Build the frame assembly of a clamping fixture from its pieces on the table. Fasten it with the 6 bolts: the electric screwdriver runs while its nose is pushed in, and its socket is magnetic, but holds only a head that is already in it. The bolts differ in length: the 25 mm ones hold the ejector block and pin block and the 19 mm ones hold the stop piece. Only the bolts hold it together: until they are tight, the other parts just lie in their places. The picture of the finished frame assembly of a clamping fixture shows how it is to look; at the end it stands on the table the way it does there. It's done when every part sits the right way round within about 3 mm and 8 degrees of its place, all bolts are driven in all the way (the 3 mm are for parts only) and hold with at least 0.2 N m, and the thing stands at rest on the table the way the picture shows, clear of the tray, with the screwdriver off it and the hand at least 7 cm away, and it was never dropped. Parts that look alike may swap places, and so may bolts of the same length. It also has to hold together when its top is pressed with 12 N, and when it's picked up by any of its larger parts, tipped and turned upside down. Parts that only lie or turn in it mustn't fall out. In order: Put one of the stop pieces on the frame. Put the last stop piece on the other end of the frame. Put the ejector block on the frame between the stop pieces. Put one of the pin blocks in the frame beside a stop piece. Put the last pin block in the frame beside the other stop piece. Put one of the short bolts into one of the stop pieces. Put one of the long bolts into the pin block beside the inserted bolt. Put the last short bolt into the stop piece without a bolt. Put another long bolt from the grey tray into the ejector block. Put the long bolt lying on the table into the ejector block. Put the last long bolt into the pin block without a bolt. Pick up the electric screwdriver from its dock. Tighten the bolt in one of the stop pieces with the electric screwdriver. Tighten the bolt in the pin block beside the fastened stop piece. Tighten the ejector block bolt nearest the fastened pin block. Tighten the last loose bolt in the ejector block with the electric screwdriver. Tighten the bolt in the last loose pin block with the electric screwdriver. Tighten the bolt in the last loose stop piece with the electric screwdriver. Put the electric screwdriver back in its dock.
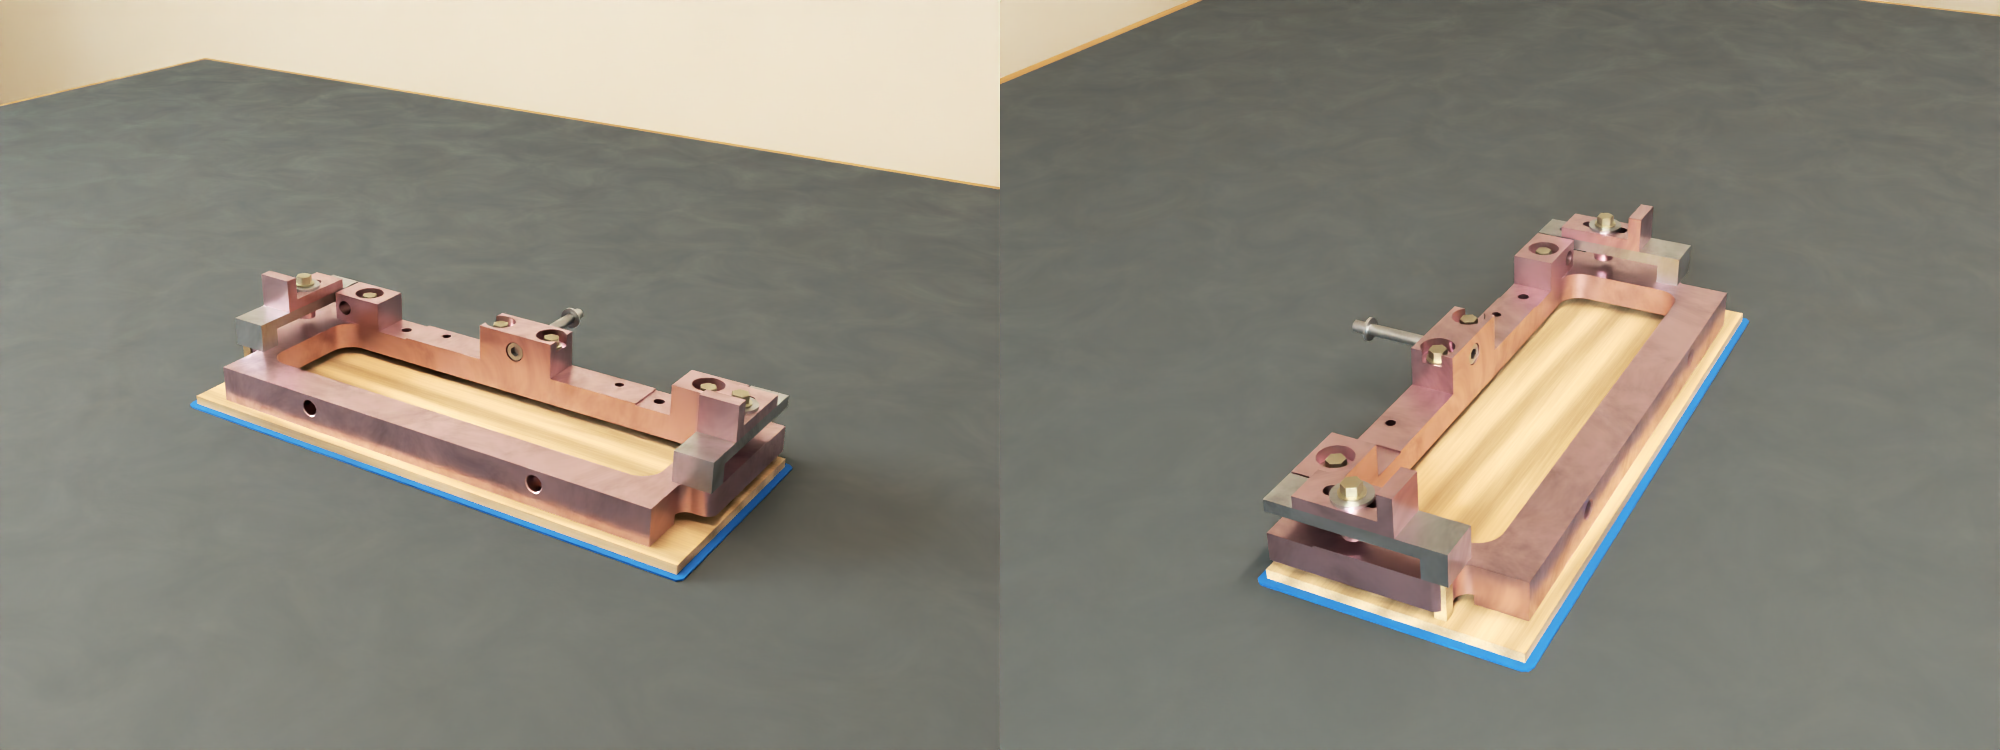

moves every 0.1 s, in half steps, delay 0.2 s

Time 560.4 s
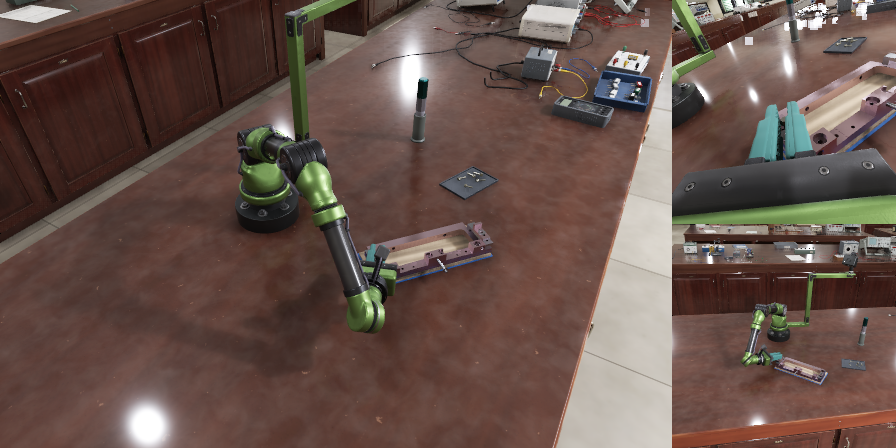C539 R519678453518517597598503482010e481615447

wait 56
R499498501
R499496501
hold
R499498499
R497500500
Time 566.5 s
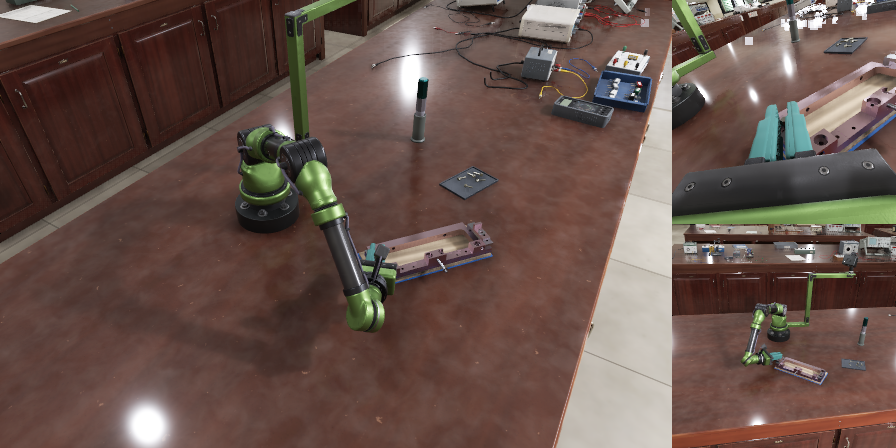C539 R519678454518517597598503482010e481614447

hold
R501502501
hold
R500504500
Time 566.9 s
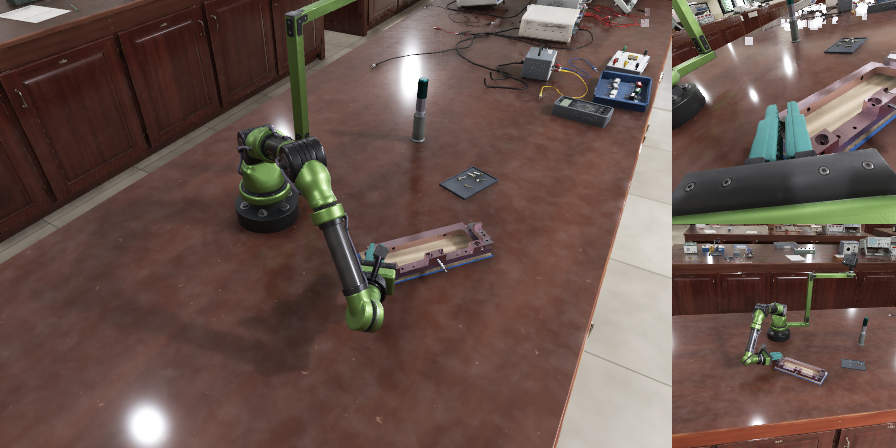C539 R519678454518517597598503482010e481614447

hold
R500502500
R500502500
R500504500
R499506499
R500500500
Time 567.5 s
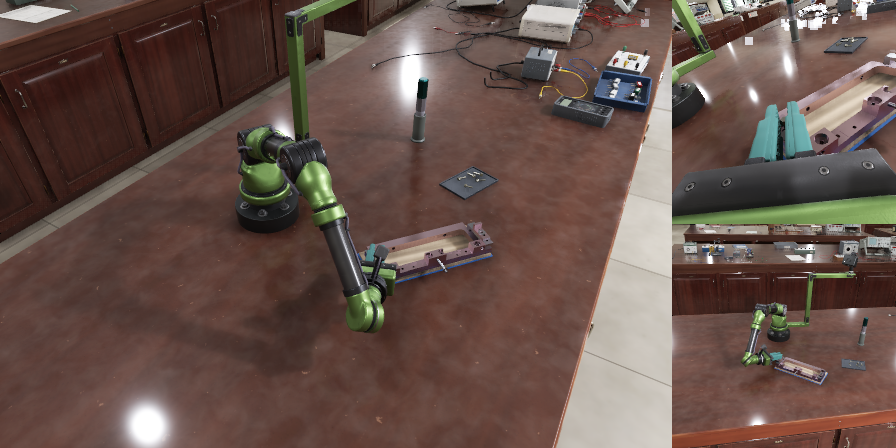C539 R519678454518517597598503481010e481615447

hold
hold
hold
hold
